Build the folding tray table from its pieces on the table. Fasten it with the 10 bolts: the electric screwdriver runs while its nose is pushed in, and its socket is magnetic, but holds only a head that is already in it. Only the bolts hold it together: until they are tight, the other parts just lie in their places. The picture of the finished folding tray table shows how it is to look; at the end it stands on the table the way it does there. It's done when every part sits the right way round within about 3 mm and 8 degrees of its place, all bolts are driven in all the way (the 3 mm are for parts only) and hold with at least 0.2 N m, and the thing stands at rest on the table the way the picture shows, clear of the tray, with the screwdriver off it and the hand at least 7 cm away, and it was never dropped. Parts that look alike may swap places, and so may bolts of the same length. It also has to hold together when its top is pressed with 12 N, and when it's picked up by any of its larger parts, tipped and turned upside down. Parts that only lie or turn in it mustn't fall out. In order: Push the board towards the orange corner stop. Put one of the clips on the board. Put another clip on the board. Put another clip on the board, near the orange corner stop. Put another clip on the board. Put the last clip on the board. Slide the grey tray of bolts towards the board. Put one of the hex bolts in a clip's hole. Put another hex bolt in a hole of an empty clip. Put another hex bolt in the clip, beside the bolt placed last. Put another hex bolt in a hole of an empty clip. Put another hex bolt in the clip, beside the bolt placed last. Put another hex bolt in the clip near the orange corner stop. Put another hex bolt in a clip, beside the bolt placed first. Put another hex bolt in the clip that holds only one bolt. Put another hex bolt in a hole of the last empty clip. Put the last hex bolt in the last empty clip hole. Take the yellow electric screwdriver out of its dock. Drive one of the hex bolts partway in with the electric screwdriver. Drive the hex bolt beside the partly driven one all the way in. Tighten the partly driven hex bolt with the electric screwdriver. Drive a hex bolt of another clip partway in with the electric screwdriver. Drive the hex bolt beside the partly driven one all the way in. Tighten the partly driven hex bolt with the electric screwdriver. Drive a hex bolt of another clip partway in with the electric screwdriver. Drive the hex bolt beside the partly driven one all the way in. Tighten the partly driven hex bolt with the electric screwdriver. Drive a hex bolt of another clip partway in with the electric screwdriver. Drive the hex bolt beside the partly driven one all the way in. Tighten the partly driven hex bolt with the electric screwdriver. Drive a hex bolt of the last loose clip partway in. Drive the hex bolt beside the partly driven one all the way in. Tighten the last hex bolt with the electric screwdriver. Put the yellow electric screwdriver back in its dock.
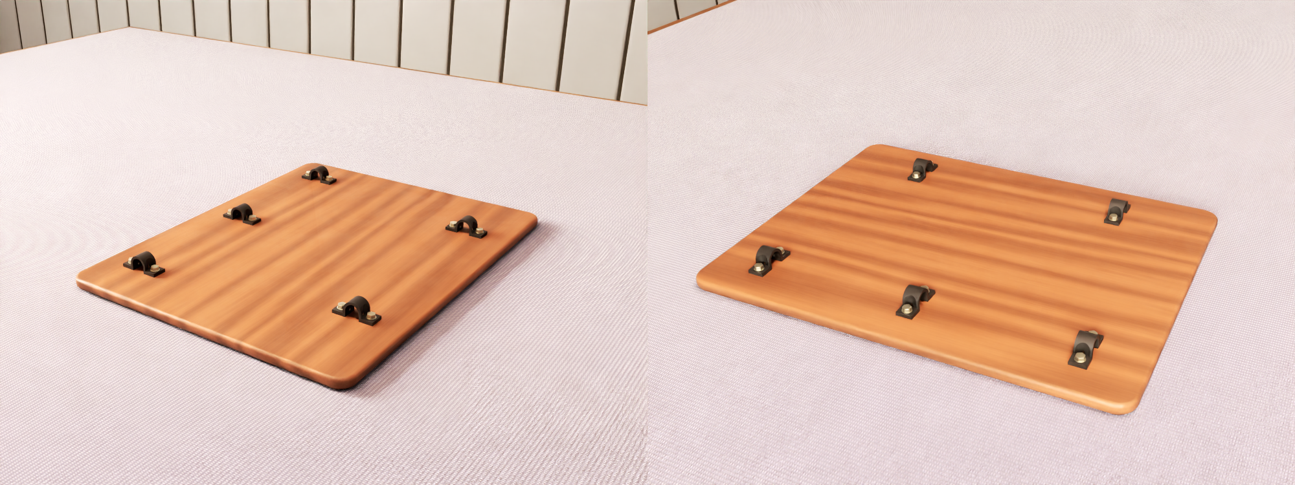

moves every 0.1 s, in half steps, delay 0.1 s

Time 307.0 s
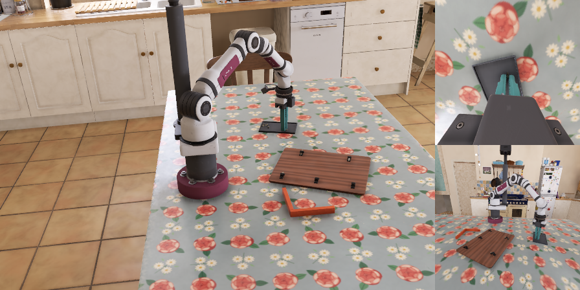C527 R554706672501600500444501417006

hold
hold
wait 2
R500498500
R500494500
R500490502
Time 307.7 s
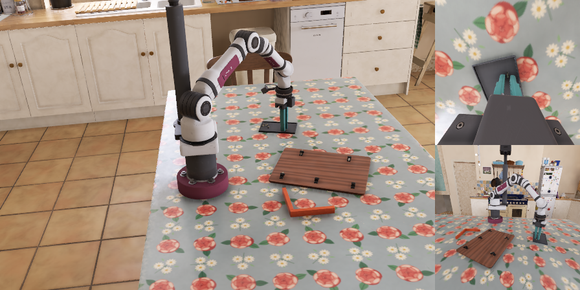C527 R554705672501600500444501417011

R500488502
R500488502
R498490500
R498492500
hold
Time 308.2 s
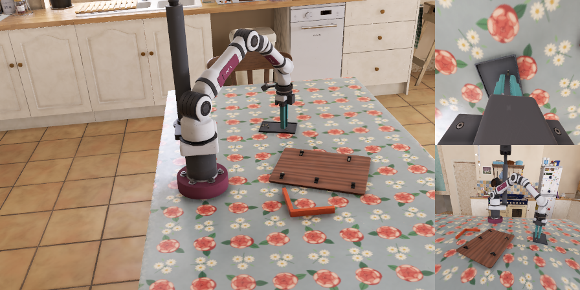C527 R554703672501600500444501417011

hold
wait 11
R500498500
R500494500
R500488498497500496500
R501484496492500491500
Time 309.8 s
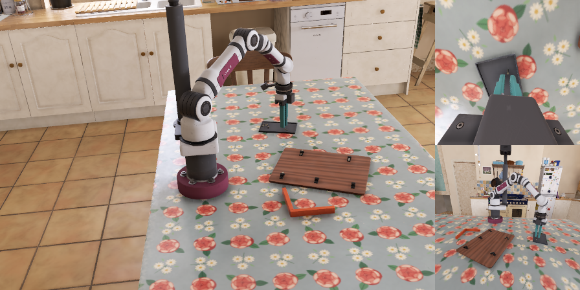C527 R554702672501600500444501417011

R503482493487500484500
R504482491481500475500
R508484488475498466500
R510488490469498457500
R513490491466498452500
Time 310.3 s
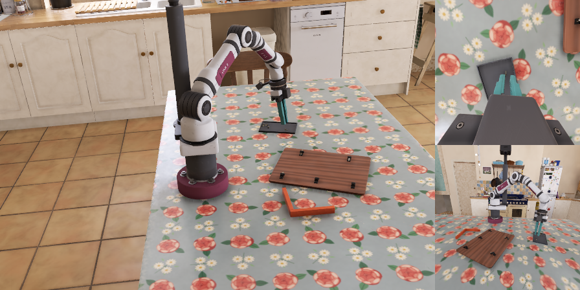C527 R554697670518598487445499417011

R514490491465498448500
R515490493467498448500
R514488499469498449500
R511488502477498458500
R504492501483498469500
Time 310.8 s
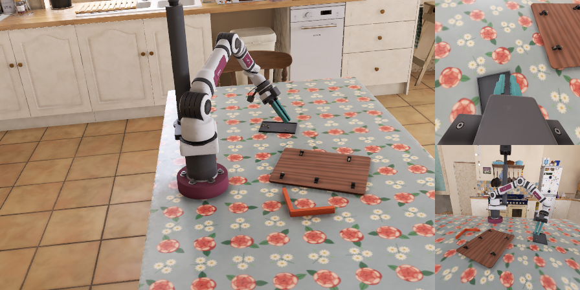C527 R558695668557573462446499416011

R502496500490498482500
hold
hold
R500500500500500498500
hold
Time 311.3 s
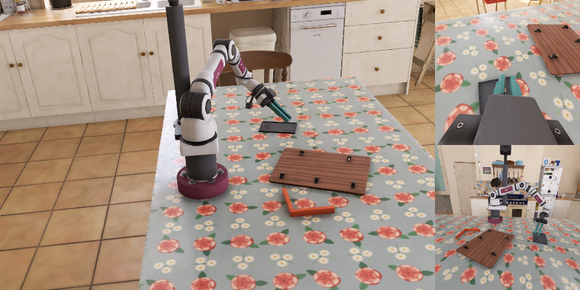C527 R559694668567561458447501415011

hold
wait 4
R498502500
R498506500
R496508501
R496510503
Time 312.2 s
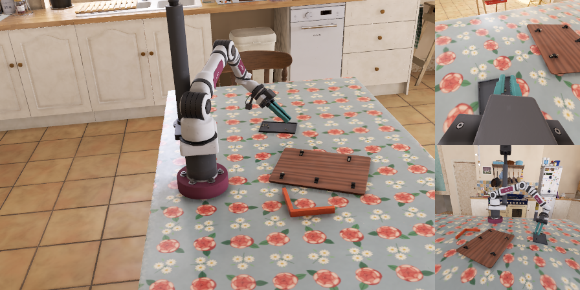C527 R558695668568560458447501415011

R496512503
R496512503
R496512503
R496510503
R496510503
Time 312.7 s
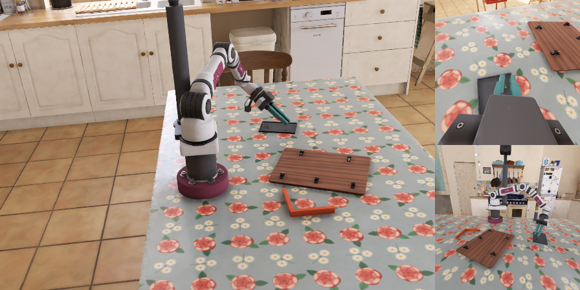C527 R557698669568560458447501416011

R496510503
R496510503
R497510505
R497510505
R498512502
